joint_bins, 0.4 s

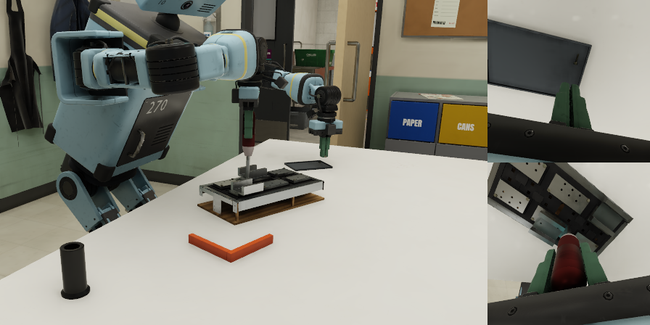R joints 121 29 -84 117 -85 96 69, 414 -81 199, 0 0 -100, 33 -94 0, 33. L joints 100 63 -83 94 -99 81 163, 512 407 48, 0 1 -100, 74 67 0, 2. Torso joints 387. Base. Camera 851 -1163 422, -37 89 -25, 92 39 2

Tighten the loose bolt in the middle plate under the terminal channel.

128 128 128 128 128 128 128 1 128 128 128 128 128 128 128 0 128 128 128 128
